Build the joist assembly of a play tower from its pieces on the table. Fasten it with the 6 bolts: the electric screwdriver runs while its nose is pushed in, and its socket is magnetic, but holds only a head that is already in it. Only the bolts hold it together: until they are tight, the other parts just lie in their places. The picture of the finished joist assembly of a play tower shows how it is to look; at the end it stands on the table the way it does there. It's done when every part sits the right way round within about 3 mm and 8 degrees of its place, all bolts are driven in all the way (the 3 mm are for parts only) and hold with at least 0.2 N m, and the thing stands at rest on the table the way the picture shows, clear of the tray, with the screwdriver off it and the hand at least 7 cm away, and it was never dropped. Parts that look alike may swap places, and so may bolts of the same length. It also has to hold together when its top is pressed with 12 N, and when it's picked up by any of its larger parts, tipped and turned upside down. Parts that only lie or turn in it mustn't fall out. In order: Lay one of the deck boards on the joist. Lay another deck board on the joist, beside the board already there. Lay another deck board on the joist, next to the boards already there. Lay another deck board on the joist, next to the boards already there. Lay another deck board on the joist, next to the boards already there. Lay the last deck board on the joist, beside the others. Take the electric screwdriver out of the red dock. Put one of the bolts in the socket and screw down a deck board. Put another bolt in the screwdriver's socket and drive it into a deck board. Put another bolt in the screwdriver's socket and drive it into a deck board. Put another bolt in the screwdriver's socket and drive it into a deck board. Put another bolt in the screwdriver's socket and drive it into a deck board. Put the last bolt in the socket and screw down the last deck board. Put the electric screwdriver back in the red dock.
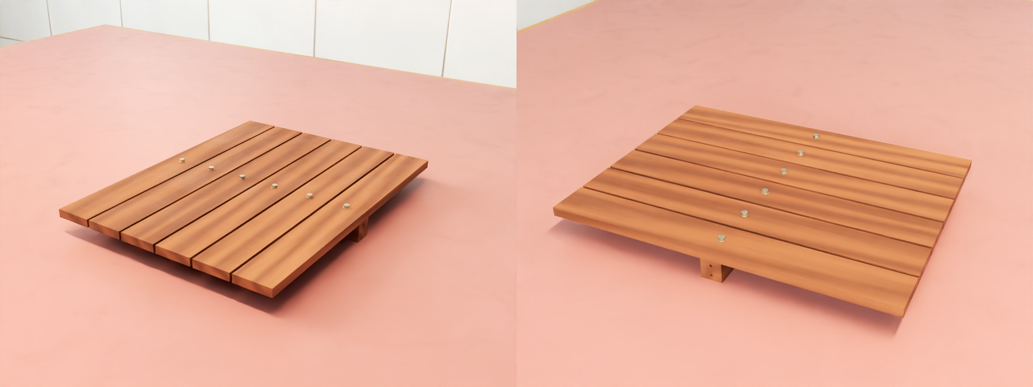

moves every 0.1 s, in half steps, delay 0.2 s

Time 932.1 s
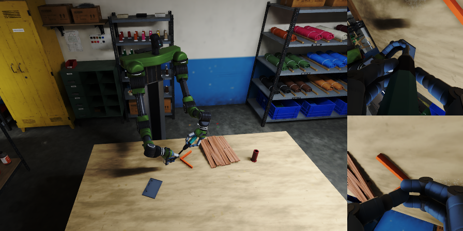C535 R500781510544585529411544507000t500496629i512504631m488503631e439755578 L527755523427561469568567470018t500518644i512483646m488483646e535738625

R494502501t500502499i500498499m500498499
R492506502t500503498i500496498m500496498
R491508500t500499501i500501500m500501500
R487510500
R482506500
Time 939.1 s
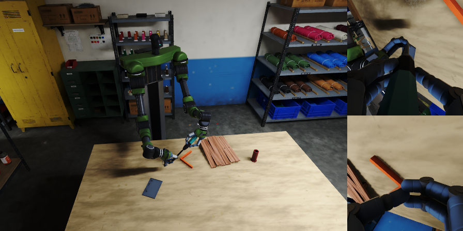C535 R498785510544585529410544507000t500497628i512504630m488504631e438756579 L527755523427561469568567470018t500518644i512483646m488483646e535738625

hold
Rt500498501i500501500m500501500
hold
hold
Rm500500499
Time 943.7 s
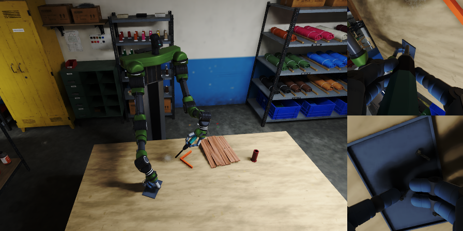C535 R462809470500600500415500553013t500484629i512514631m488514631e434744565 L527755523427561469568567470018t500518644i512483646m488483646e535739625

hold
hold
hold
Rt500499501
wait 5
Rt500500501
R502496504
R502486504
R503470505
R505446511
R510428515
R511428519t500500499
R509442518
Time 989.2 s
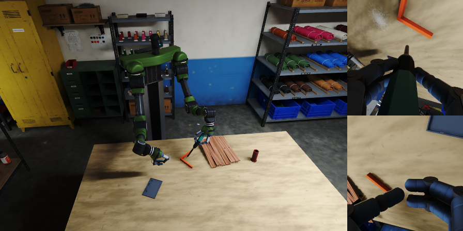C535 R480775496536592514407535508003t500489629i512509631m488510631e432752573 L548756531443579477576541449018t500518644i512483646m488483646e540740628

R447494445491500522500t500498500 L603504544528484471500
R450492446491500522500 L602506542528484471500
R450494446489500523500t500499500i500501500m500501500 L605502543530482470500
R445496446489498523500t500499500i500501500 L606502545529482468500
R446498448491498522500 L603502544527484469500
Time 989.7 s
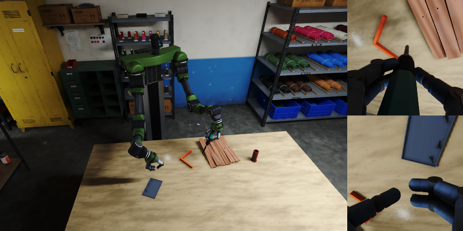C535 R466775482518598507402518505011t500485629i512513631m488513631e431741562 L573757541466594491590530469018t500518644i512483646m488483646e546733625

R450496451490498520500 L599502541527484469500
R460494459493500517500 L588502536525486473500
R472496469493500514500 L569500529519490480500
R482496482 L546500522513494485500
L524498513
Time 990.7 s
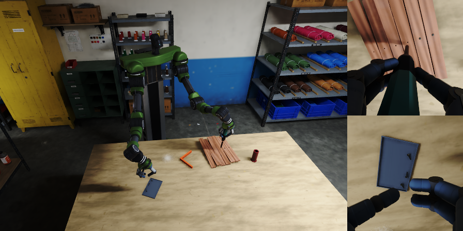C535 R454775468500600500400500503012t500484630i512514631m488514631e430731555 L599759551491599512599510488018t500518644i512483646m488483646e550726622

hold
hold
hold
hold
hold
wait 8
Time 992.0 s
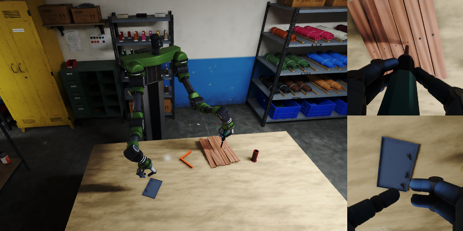C535 R454775468500600500400500503012t500484630i512514631m488514631e430731555 L599759551491599512599510488018t500518644i512483646m488483646e550727622

hold
hold
hold
hold
hold
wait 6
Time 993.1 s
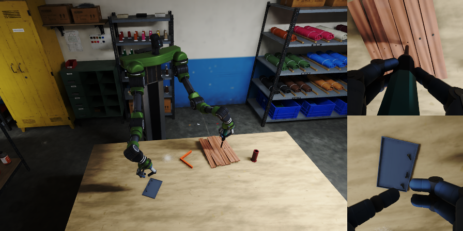C535 R454775468500600500400500503012t500484630i512514631m488514631e430731555 L599759551491599512599510488018t500518644i512483646m488483646e550727622

hold
hold
hold
hold
hold
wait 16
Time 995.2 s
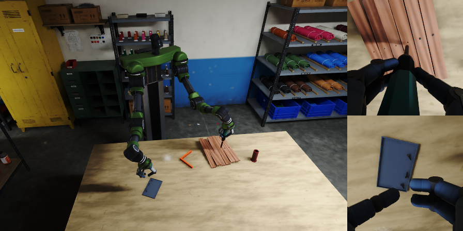C535 R454775468500600500400500503012t500484630i512514631m488514631e430731555 L599759551491599512599510488018t500518644i512483646m488483646e550727622

hold
hold
hold
hold
hold
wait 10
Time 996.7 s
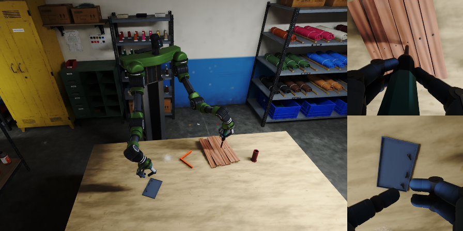C535 R454775468500600500400500503012t500484630i512514631m488514631e430731555 L599759551491599512599510488018t500518644i512483646m488483646e550727622

hold
hold
hold
hold
hold
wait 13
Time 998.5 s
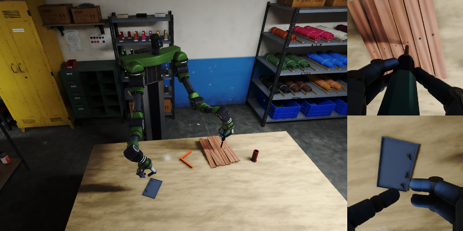C535 R454775468500600500400500503012t500484630i512514631m488514631e430731555 L599759551491599512599510488018t500518644i512483646m488483646e550727622

hold
hold
hold
hold
hold
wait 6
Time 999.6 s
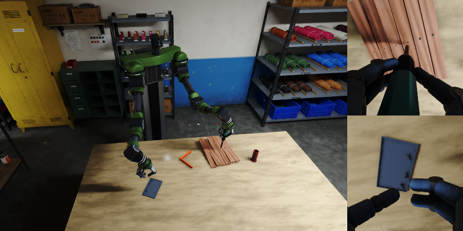C535 R454775468500600500400500503012t500484630i512514631m488514631e430731555 L599759551491599512599510488018t500518644i512483646m488483646e550727622

hold
hold
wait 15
L501498506
L503502510
L502504513
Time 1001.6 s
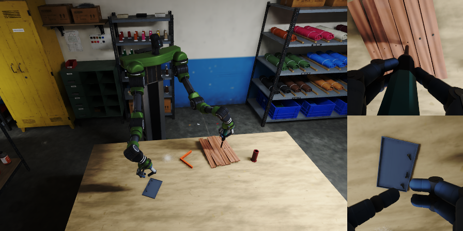C535 R454775468500600500400500503012t500484630i512514631m488514631e430731555 L599759551491599512599510488018t500518644i512483646m488483646e550727622

L502506513
L502508513
L501508511
L500510509
L498508505
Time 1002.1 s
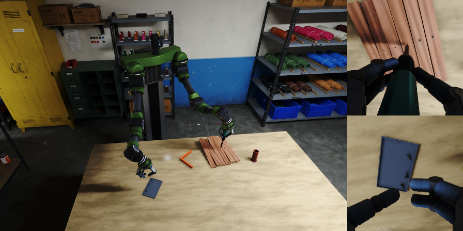C535 R454775468500600500400500503012t500484630i512514631m488514631e430731555 L599761552491599512599510488018t500518644i512483646m488483646e550729624

L500508504
L500506504
L500506504
L500504504
L499504503
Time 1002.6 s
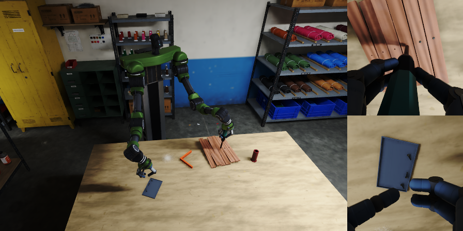C535 R454775468500600500400500503012t500484630i512514631m488514631e430731555 L599763553491599512599510488018t500518644i512483646m488483646e550730625

L499504503
L499504503
L500504504
L500504504
L500504504
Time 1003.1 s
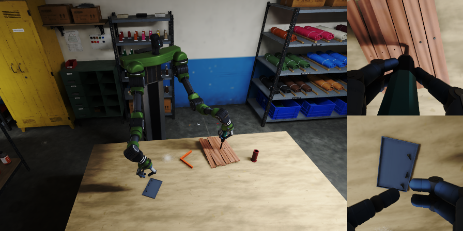C535 R454775468500600500400500503012t500484630i512514631m488514631e430731555 L599765553491599512599510488018t500518644i512483646m488483646e550731625

hold
hold
hold
hold
L502498504
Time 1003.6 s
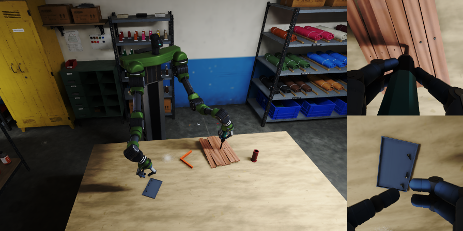C535 R454775468500600500400500503012t500484630i512514631m488514631e430731555 L599766553491599512599510488018t500518644i512483646m488483646e550731625

hold
hold
L499498503
hold
hold
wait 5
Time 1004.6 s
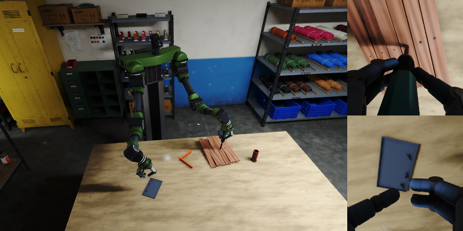C535 R454775468500600500400500503012t500484630i512514631m488514631e430731555 L599766553491599512599510488018t500518644i512483646m488483646e550731625

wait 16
L501498506497500499500
L499498512495500498500
L499496516492500497500
L496496520488500497500
L495496522485500496500
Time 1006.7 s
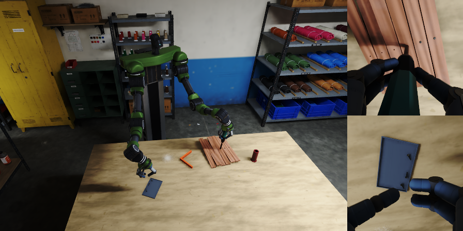C535 R454775468500600500400500503012t500484630i512514631m488514631e430731555 L599766554492599510599510487018t500518644i512483646m488483646e549733626

L495498522485500496500
L496498520488500497500
L497498517492500497500
L497498512495500498500
hold
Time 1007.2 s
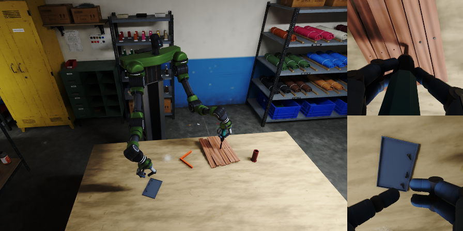C535 R454774468500600500400500503012t500484630i512514631m488514631e430731555 L598765557494600500599506487018t500518644i512483646m488483646e547741632

hold
hold
hold
hold
hold
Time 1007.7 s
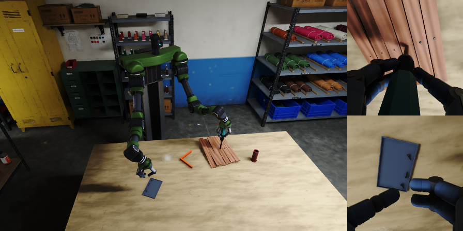C535 R454775468500600500400500503012t500484630i512514631m488514631e430731555 L598765558495600499599505487018t500518644i512483646m488483646e547742633

hold
hold
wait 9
L502500504
L502506504
L500512504
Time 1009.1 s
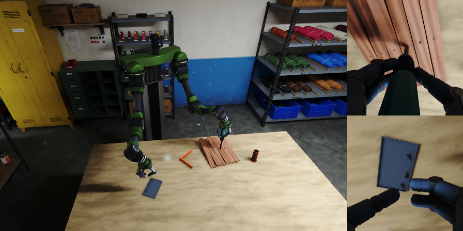C535 R454775468500600500400500503012t500484630i512514631m488514631e430731555 L598765558495600499599505487018t500518644i512483646m488483646e547742633

L500518504
L500518504
L500518504
L500518504
hold
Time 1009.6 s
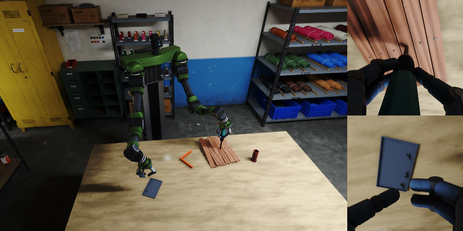C535 R454774468500600500400500503012t500484630i512514631m488514631e430731555 L598766558495600498599505487018t500518644i512483646m488483646e547743634

L500518504
hold
L500520504
hold
hold
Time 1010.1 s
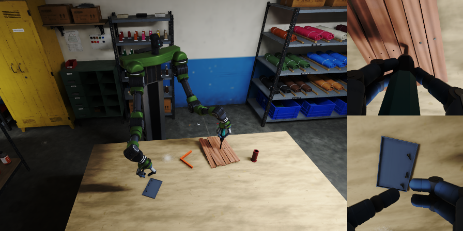C535 R454774468500600500400500503012t500484630i512514631m488514631e430731555 L598767558495600498599505487018t500518644i512483646m488483646e547743634

Lt500476489i500520492
hold
hold
Lm500519493
L500518504
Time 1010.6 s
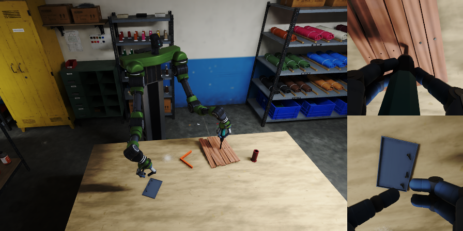C535 R454774468500600500400500503012t500484630i512514631m488514631e430731555 L598767558495600498599505487018t500518644i512483646m488483646e547743634

hold
hold
hold
hold
hold
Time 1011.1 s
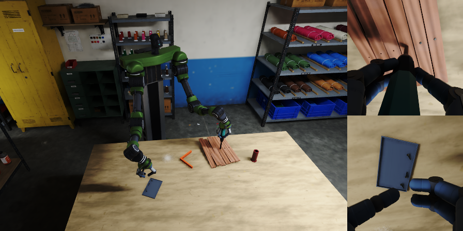C535 R454774468500600500400500503012t500484630i512514631m488514631e430731555 L598767558495600498599505487018t500518644i512483646m488483646e547743634

hold
hold
hold
L500518504
hold
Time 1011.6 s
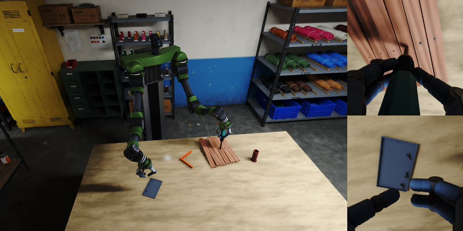C535 R454774468500600500400500503012t500484630i512514631m488514631e430731555 L598767558495600498599505487018t500518644i512483646m488483646e547743634

L500518504
L500520504
hold
hold
hold
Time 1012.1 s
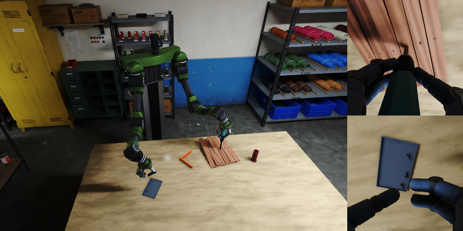C535 R454774468500600500400500503012t500484630i512514631m488514631e430731555 L598767558495600498599505487018t500518644i512483646m488483646e547743634

hold
hold
L500520504
hold
hold
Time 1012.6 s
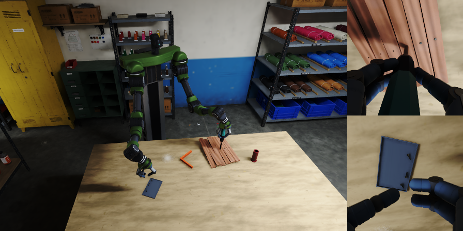C535 R454774468500600500400500503012t500484630i512514631m488514631e430731555 L598768558495600498599505487018t500518644i512482646m488483646e547743634

hold
hold
hold
hold
L500520504
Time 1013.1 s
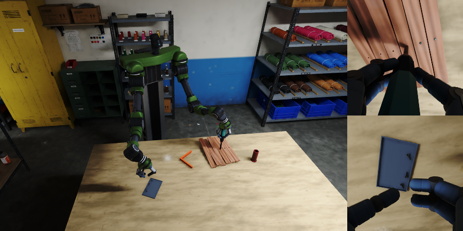C535 R454774468500600500400500503012t500484630i512514631m488514631e430731555 L598768558495600498599505487018t500518644i512482646m488483646e547743634

hold
hold
hold
hold
hold
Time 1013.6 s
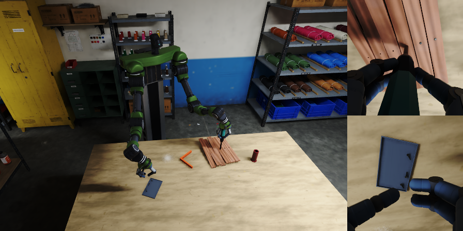C535 R454774468500600500400500503012t500484630i512514631m488514631e430731555 L598768558495600498599505487018t500518644i512482646m488483646e547743634

hold
hold
hold
hold
hold
L498520505
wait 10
L505520506500500504500
L513520509499500512500
L526522512495500522500
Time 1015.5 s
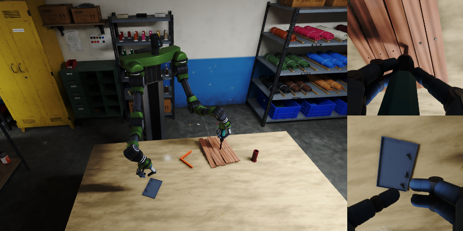C535 R454774468500600500400500503012t500484630i512514631m488514631e430731555 L598768558495600498599504487018t500518644i512482646m488483646e547743634

L538522515493500532500
L548524517492500539500
L552526517490500545500
L548522517490500540500
L538516515493500532500
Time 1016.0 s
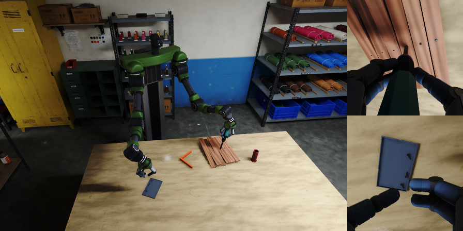C535 R454774468500600500400500503012t500484630i512514631m488514631e430731555 L604769560476597494596523486018t500518644i512482646m488483646e554739635

L524500513494500520500
L515480508
L506464504
L501452497
L500454496
